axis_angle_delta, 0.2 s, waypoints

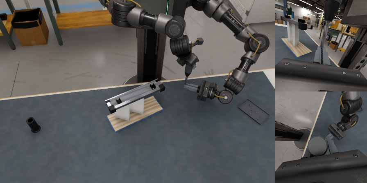R 434 211 295, -36 37 -85, 71 71 1, 37. L 438 220 131, -27 -96 0, -96 27 0, 2. Base. Camera 1267 30 1099, -62 -6 -78, -10 99 1

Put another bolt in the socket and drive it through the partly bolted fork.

right position: 0.0 -0.1 -0.2; rotation: -0.90 -0.38 -0.20 0.2; gripper: 2.7
left position: 0.0 0.0 0.1; rotation: -0.90 0.43 -0.08 0.3; gripper: 1.7
base: 0.0 0.0 0.0
